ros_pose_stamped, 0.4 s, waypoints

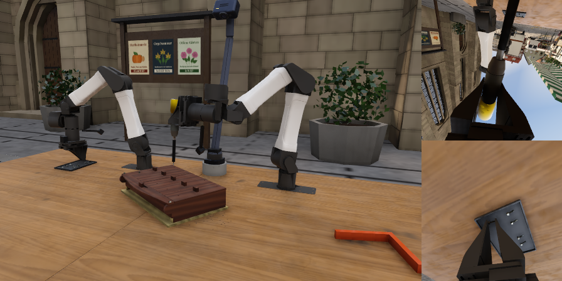R 93 -608 20, 0 -2 -100, 24 97 -1, 14. L 185 -84 229, -29 -96 3, 96 -29 4, 29. Camera 1119 433 368, -91 -37 -19, -38 93 1
right_pose: {position: {x: 0.0930, y: -0.6079, z: 0.0205}, orientation: {x: 0.123, y: 0.992, z: -0.008, w: 0.003}}
right_gripper: {position: 0.0144}
left_pose: {position: {x: 0.1848, y: -0.0841, z: 0.2293}, orientation: {x: 0.569, y: 0.403, z: -0.566, w: 0.439}}
left_gripper: {position: 0.0291}

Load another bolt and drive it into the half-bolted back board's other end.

right_pose: {position: {x: 0.0945, y: -0.6089, z: 0.0286}, orientation: {x: 0.377, y: 0.926, z: -0.018, w: 0.012}}
right_gripper: {position: 0.0132}
left_gripper: {position: 0.0243}
